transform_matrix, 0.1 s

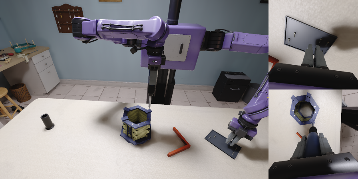R 368 -86 331, 0 2 -100, -100 -7 0, 34. L 428 336 42, 9 -17 -98, 54 84 -9, 9. Base. Camera 889 -95 620, -82 -12 -56, -15 99 1
right matrix: 0.071 -0.997 -0.005 0.368 -0.997 -0.072 0.018 -0.086 -0.018 0.004 -1.000 0.331; gripper: 0.034
left matrix: -0.839 0.538 0.088 0.428 0.520 0.838 -0.167 0.336 -0.164 -0.095 -0.982 0.042; gripper: 0.009
base: 0.000 0.000 0.000

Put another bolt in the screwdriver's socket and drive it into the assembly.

right matrix: 0.072 -0.997 -0.004 0.368 -0.997 -0.072 0.018 -0.086 -0.018 0.003 -1.000 0.332; gripper: 0.025
left matrix: -0.782 0.613 0.110 0.428 0.607 0.790 -0.089 0.353 -0.141 -0.002 -0.990 0.037; gripper: 0.010
